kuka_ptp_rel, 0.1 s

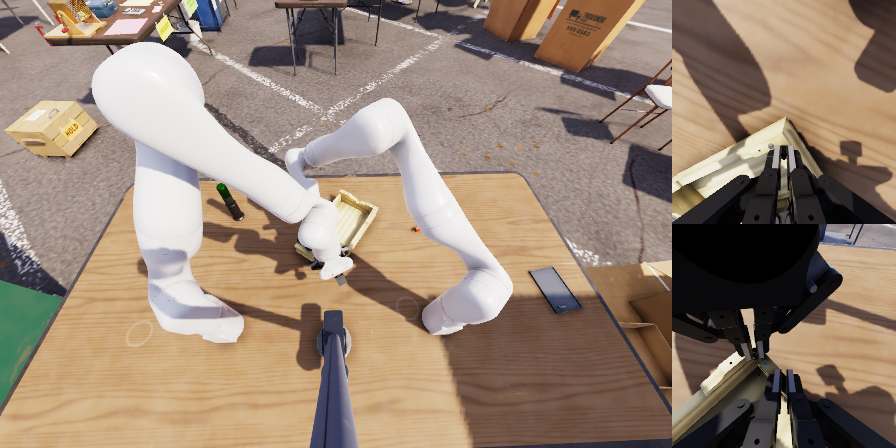R joints 41 57 -7 75 -19 85 -28, 267 43 840, -68 -12 -72, -18 98 0, 5. L joints 49 27 -26 125 40 29 49, 225 3 852, 15 -7 -99, -39 91 -12, 6. Camera -90 -2 1573, 54 -2 -84, -3 -100 0

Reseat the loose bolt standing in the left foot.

R: GRIP(7.6)
L: PTP_REL {A1 -0.24, A2 0.11, A3 -0.09, A4 -0.05, A5 -0.08, A6 -0.04, A7 0.25}
L: GRIP(0.0)
